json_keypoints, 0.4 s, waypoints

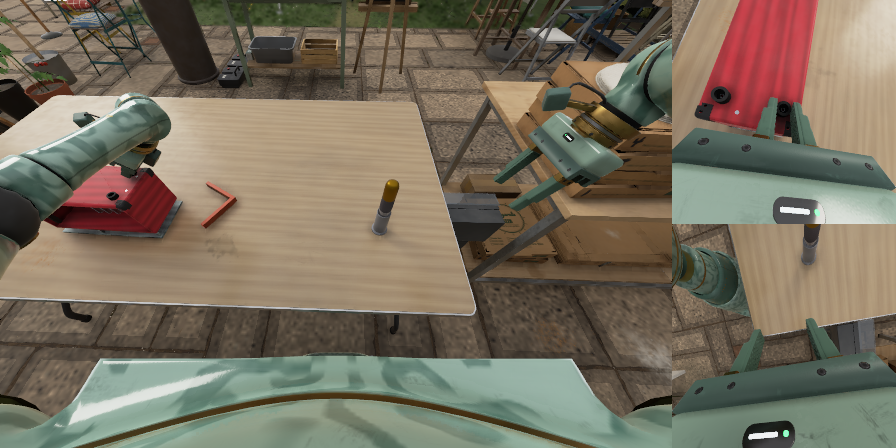R 420 -325 274, -6 38 -92, 100 -2 -7, 60. L 582 544 172, 3 70 -71, 100 -4 0, 20. Base. Head 0 57. Camera 140 0 589, 54 0 -84, 0 -100 0
{"right": {"points": [426.9, -370.4, 384.6, 380.1, -324.4, 276.5, 459.6, -325.7, 270.9]}, "left": {"points": [578.8, 459.2, 256.9, 602.0, 543.0, 171.9, 562.2, 544.6, 171.9]}, "base": [0.0, 0.0, 0.000], "head": [0.000, 0.996]}

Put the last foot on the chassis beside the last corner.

{"right": {"points": [426.9, -370.4, 384.7, 380.1, -324.3, 276.7, 459.6, -325.6, 271.1]}, "left": {"points": [579.2, 459.2, 256.4, 609.1, 542.9, 171.2, 554.3, 544.7, 171.5]}}
